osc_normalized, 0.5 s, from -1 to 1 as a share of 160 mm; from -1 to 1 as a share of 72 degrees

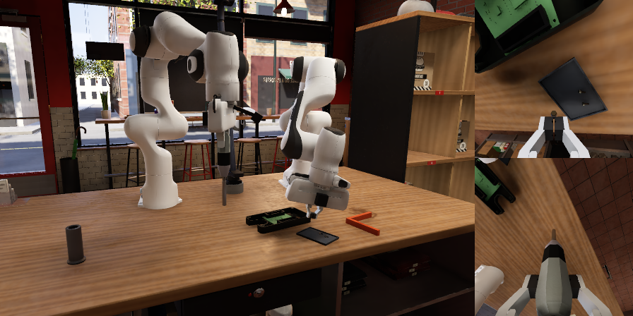R 595 -257 334, 1 0 -100, 86 -51 1, 33. L 581 53 77, -4 -21 -98, 29 93 -21, 2. Camera 1410 -541 451, -91 36 -18, 37 93 0

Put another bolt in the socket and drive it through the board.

[-0.069, 0.630, 0.009, 0.000, 0.003, -0.315, 1.00, -0.019, -0.054, 0.066, -0.232, 0.316, 0.411, 1.00]
